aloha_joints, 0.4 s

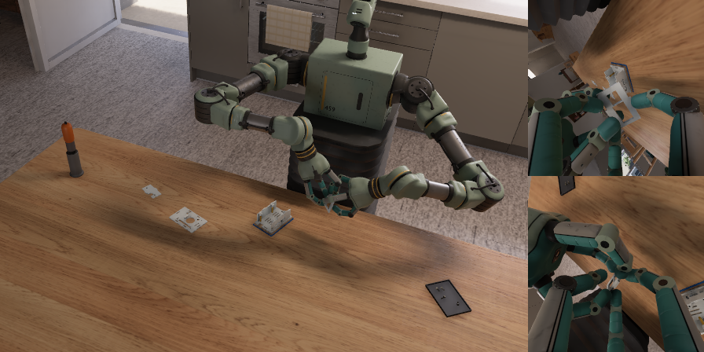R joints 89 25 -89 117 -111 72 -18, 401 56 142, -2 50 -87, 1 -87 -50, 30, tips 0 -23 147, 20 11 147, -20 12 147. L joints 49 49 -53 123 -102 68 130, 402 60 129, 0 -82 -58, -1 58 -82, 40, tips 0 31 134, 22 -15 131, -22 -15 131. Torso joints 286. Base. Camera 1614 310 1158, -74 -28 -61, -39 92 4
[0.864, 0.859, -0.922, 2.144, -1.777, 1.188, 2.268, 0.28, 0.000, 0.031, 0.134, 0.022, -0.015, 0.131, -0.022, -0.015, 0.131, 1.555, 0.430, -1.559, 2.045, -1.932, 1.252, -0.312, 0.21, 0.000, -0.023, 0.147, 0.020, 0.011, 0.147, -0.020, 0.012, 0.147, 0.286, 0.000, 0.000, 0.000]

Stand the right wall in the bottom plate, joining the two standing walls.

[0.863, 0.859, -0.922, 2.144, -1.777, 1.188, 2.268, 0.18, 0.000, 0.024, 0.130, 0.019, -0.011, 0.129, -0.018, -0.011, 0.129, 1.552, 0.429, -1.561, 2.046, -1.937, 1.250, -0.309, 0.13, 0.000, -0.018, 0.147, 0.015, 0.008, 0.147, -0.015, 0.009, 0.147, 0.286, 0.000, 0.000, 0.000]
